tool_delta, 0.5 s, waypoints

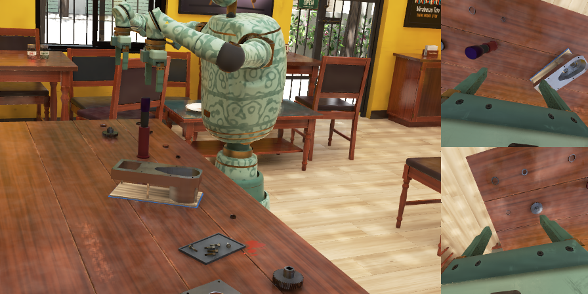R -380 386 2369, 0 100 0, 41 0 -91, 103. L -195 370 1904, 0 100 0, 41 0 -91, 110. Base. Camera 1423, 2 29 96, 100 -8 0

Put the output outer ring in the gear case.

R589441669500500500457 L500500500500500500500 B500500500
